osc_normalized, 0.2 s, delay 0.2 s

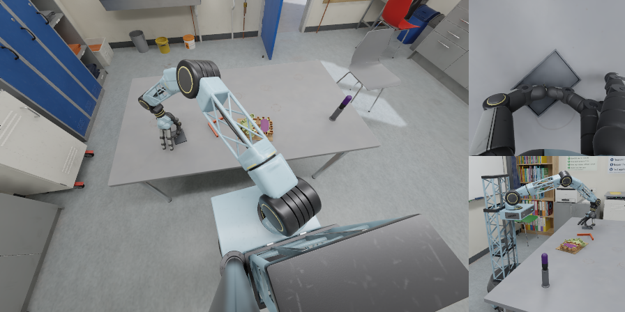R 717 387 11, -21 -22 -95, -81 58 5, 0, tips 0 -13 158, 30 112 167, 0 9 160, -30 116 164. Base. Camera 3 186 875, 47 -13 -88, -26 -96 0

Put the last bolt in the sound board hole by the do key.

[0.000, 0.003, 0.033, 0.000, 0.000, 0.000, 1.00, 0.000, 0.000, 0.000, 0.000, 0.000, 0.000, 0.000, 0.000, 0.000, 0.000, 0.000, 0.000, 0.000, 0.000, 0.000]
